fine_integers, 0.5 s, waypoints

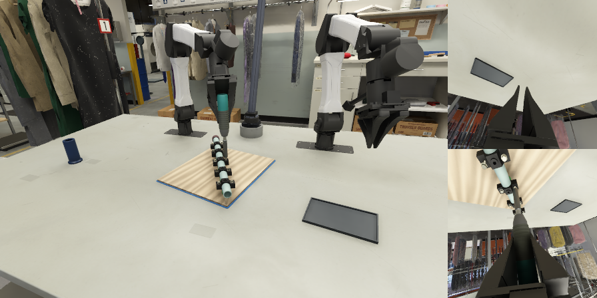R 341 10 175, 65 33 -68, -44 90 1, 31. L 312 402 128, 40 14 -91, -32 95 0, 12. Camera 971 268 381, -84 -35 -41, -37 93 -4
34071,977,17455,-5187,22747,2391,3063,31249,40243,12810,-4324,26734,1001,1206

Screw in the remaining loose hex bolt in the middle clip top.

34392,1317,17449,-5288,22957,2236,2063,31262,40238,12805,-4298,26746,983,1254
